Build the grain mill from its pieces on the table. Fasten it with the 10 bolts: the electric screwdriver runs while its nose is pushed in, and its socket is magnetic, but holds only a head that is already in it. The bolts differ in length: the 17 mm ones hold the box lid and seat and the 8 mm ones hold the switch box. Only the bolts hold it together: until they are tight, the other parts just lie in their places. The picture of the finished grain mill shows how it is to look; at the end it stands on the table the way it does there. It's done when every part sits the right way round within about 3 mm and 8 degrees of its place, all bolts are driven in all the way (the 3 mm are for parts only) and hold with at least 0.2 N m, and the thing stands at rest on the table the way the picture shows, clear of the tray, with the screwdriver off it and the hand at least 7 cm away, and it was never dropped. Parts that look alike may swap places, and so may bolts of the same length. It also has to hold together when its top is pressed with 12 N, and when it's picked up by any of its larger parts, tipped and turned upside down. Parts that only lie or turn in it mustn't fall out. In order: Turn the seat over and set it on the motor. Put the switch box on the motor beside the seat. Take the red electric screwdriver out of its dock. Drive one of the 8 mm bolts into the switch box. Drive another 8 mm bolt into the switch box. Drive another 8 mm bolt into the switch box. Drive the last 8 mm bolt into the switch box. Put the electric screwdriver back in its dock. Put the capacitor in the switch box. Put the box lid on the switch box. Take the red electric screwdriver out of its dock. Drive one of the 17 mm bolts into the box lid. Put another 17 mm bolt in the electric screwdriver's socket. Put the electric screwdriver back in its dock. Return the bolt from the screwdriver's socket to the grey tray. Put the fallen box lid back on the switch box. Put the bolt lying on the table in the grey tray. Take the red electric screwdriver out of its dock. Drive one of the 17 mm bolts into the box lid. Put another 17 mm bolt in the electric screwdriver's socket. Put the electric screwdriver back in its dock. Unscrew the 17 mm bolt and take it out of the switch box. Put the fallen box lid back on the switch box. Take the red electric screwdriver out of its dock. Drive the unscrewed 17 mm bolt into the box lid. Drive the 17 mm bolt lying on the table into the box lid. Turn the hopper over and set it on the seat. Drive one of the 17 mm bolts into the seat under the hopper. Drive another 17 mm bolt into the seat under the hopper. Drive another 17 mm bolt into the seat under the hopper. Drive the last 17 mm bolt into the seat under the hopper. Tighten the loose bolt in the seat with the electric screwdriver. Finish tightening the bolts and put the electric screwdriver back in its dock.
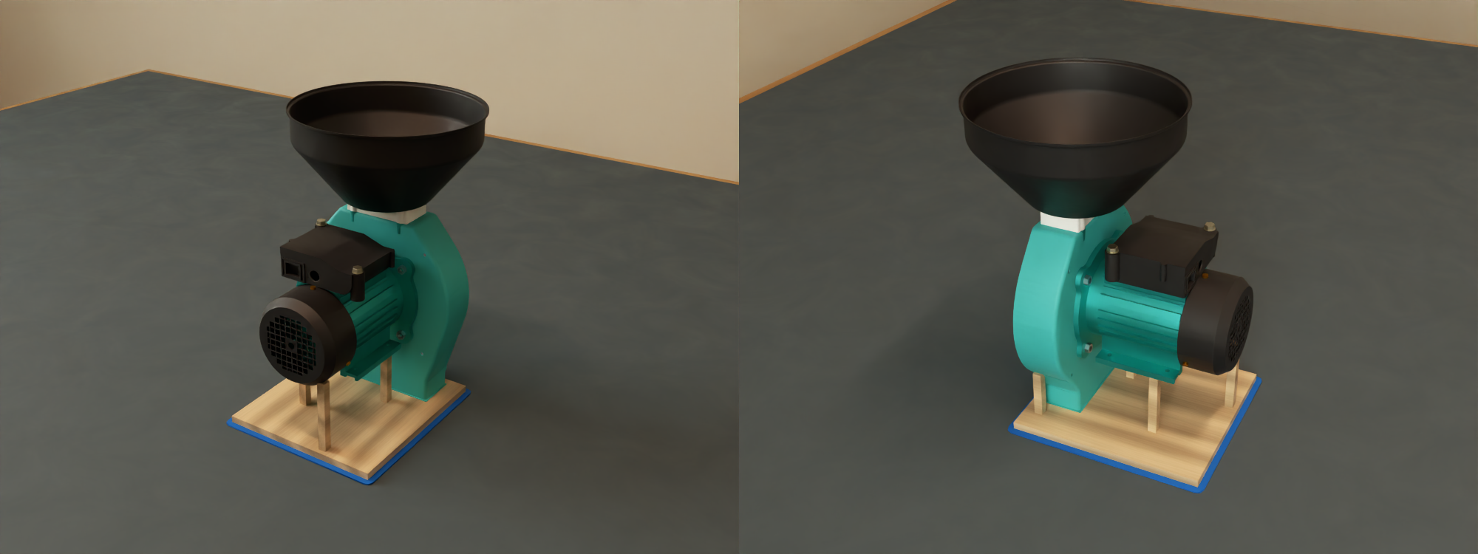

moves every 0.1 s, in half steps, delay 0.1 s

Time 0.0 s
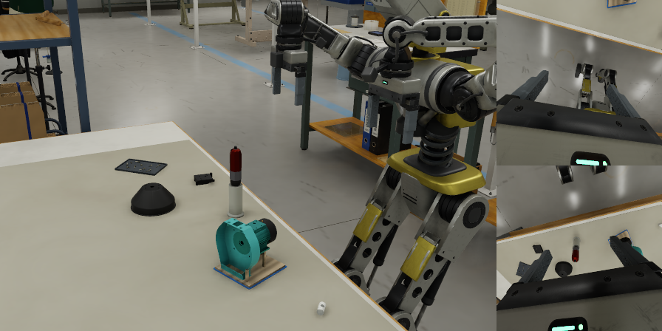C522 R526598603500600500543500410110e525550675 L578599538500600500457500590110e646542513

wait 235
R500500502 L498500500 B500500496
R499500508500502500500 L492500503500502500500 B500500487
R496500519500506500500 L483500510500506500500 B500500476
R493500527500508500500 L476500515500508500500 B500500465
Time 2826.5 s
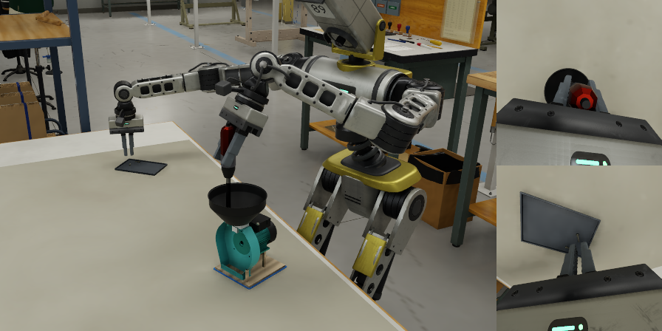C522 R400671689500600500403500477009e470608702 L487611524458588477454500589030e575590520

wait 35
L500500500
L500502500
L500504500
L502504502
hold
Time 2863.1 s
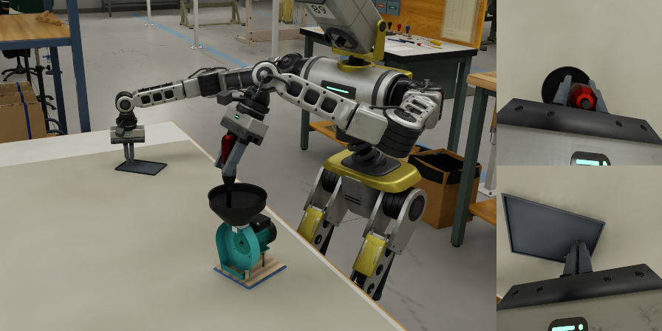C522 R400680690500600500402500483002e470612700 L487616524457587477454501589030e576592519

hold
hold
hold
hold
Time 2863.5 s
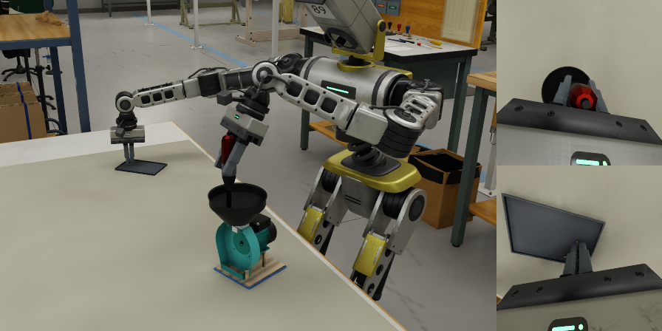C522 R400680690500600500402500483002e470612700 L487616524457587477454501589030e576592519

R500492500
R500476500
R500466498
R498466498
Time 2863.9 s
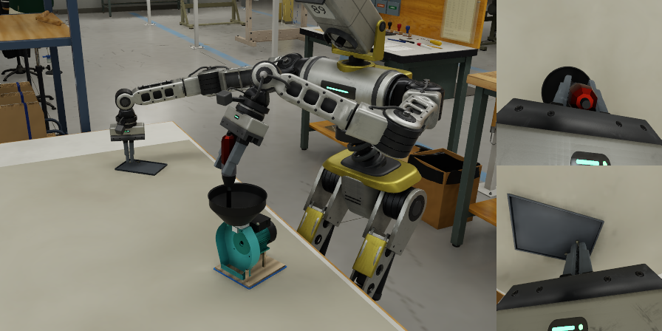C522 R400676690500600500402500483002e470610702 L487616524457587477454501589030e576592519

R500478500
R500492500
hold
hold
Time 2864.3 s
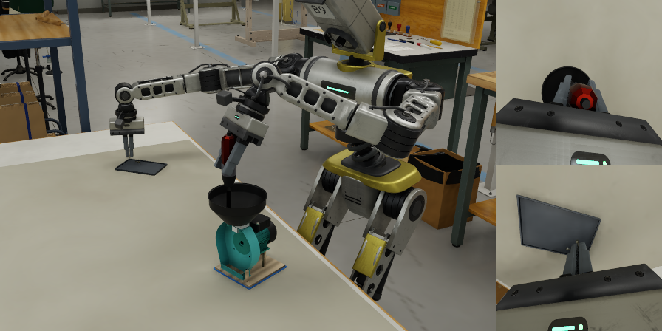C522 R400673689500600500402500483002e470609702 L487616524457587477454501589030e576592519

hold
hold
hold
hold
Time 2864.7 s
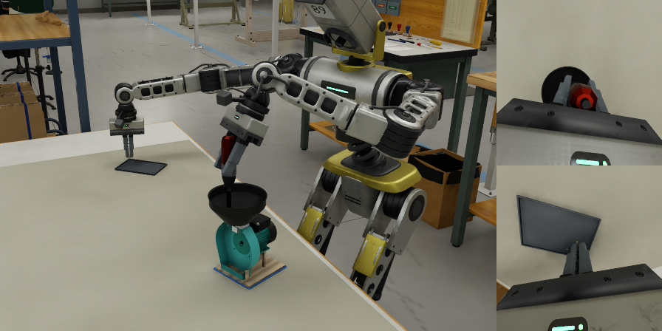C522 R400673689500600500402500483002e470609702 L487616524457587477454501589030e576592519

hold
hold
hold
hold
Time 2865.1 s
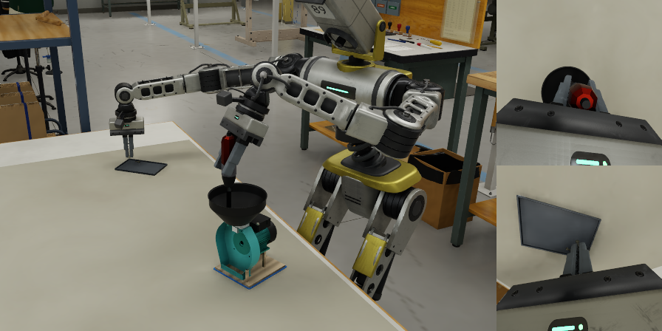C522 R400673689500600500402500483002e470609702 L487616524457587477454501589030e576592519

hold
hold
hold
hold
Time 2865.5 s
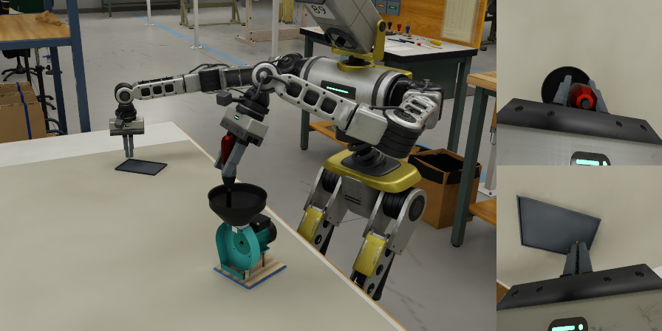C522 R400673689500600500402500483002e470609702 L487616524457587477454501589030e576592519

hold
hold
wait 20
L498510500
hold
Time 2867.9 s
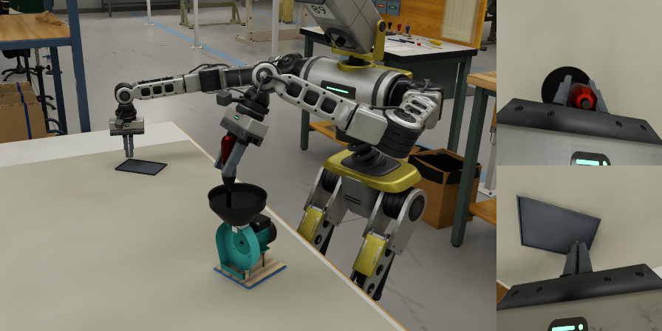C522 R400673689500600500402500483002e470609702 L487616524457587477454501589030e576592519

L498510500
L500510500
L500512500
hold
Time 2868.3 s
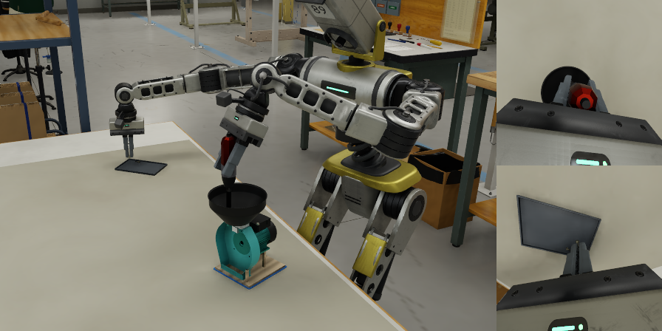C522 R400673689500600500402500483002e470609702 L487616524457587477454501589030e576593519

hold
hold
hold
hold
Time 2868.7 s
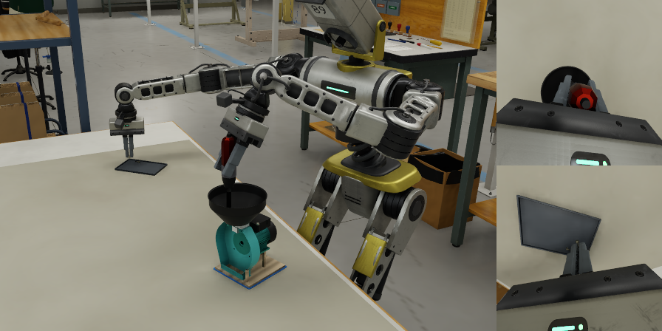C522 R400673689500600500402500483002e470609702 L487617524457587477454501589030e576593519

hold
L498512498
hold
L500510500
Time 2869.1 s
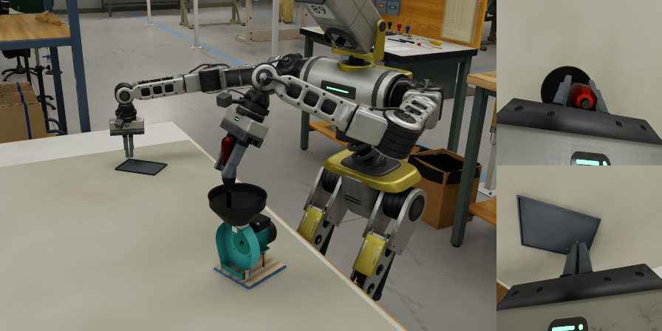C522 R400673689500600500402500483002e470609702 L487617524457587477454501589030e576593519

L500510500
hold
hold
hold
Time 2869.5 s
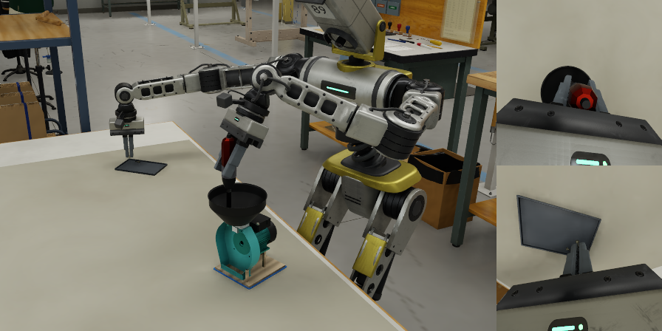C522 R400673689500600500402500483002e470609702 L487617524457587477454501589030e576593519

hold
hold
hold
hold
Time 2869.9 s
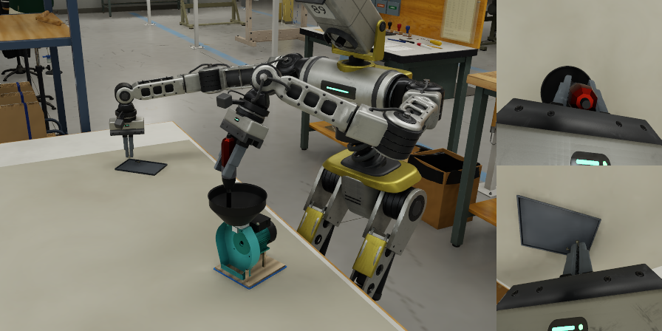C522 R400673689500600500402500483002e470609702 L487617524457587477454501589030e576593519

hold
hold
hold
hold
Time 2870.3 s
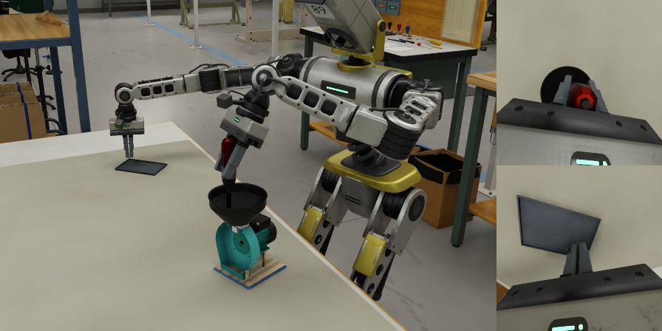C522 R400673689500600500402500483002e470609702 L487617524457587477452500588030e576593519

hold
hold
hold
hold
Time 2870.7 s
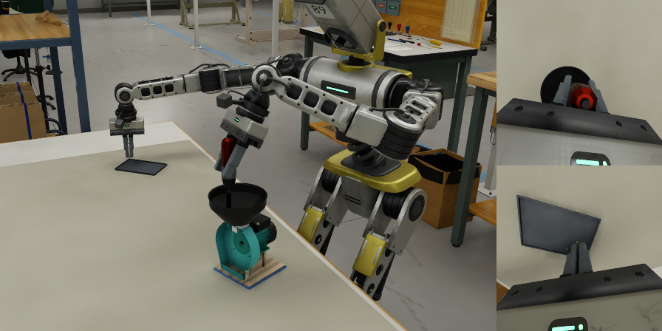C522 R400673689500600500402500483002e470609702 L487617524457587477453501589030e576593519

hold
hold
hold
hold
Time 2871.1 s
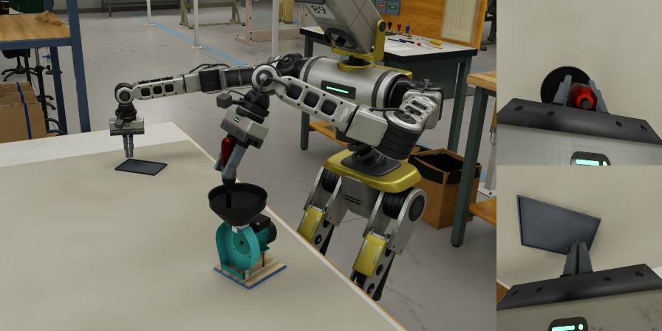C522 R400673689500600500402500483002e470609702 L487617524457587477454501589030e576593519

hold
hold
hold
hold
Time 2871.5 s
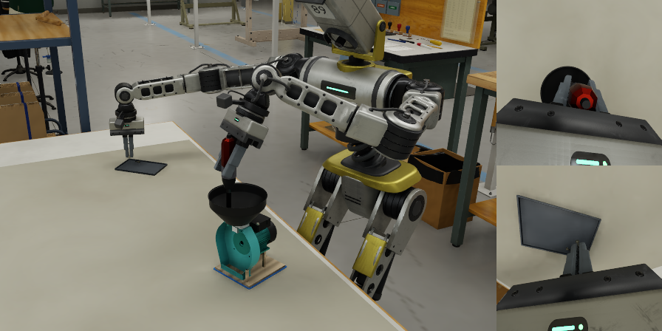C522 R400673689500600500402500483002e470609702 L487617524457587477454501589030e576593519

hold
hold
hold
hold
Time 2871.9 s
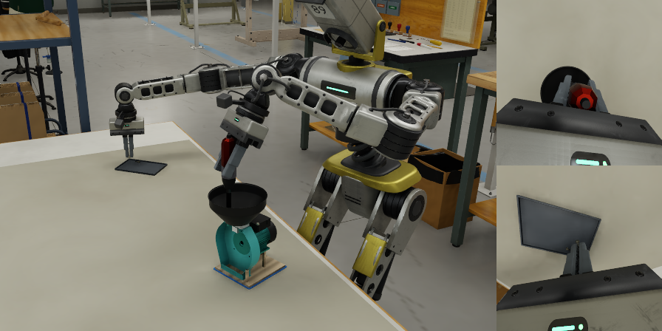C522 R400673689500600500402500483002e470609702 L487617524457587477454501589030e576593519

hold
hold
hold
hold
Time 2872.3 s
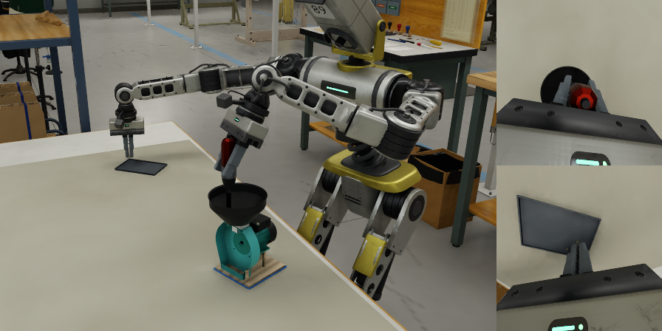C522 R400673689500600500402500483002e470609702 L487617524457587477454501589030e576593519

hold
hold
hold
hold
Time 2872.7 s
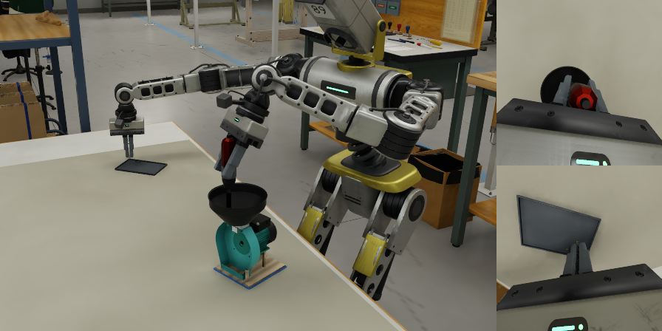C522 R400673689500600500402500483002e470609702 L487617524457587477454501589030e576593519

hold
hold
hold
hold
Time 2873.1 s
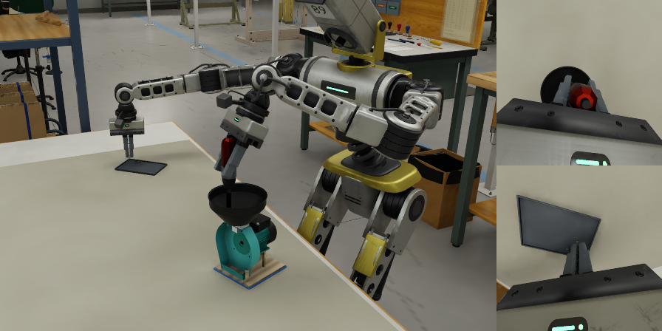C522 R400673689500600500402500483002e470609702 L487617524457587477454501589030e576593519

hold
hold
hold
hold
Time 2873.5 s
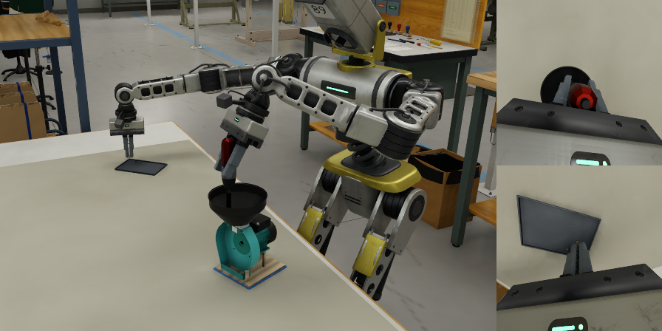C522 R400673689500600500402500483002e470609702 L487617524457587477454501589030e576593519

hold
hold
hold
hold
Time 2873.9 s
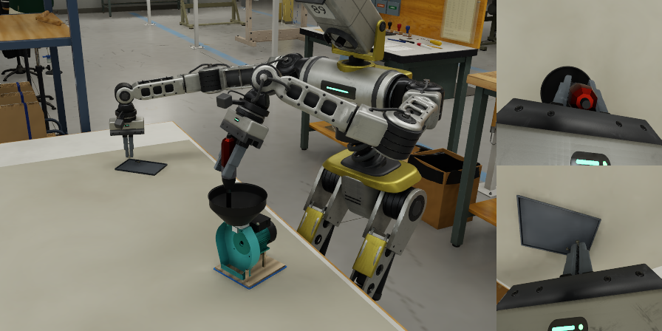C522 R400673689500600500402500483002e470609702 L487617524457587477454501589030e576593519

hold
hold
hold
hold
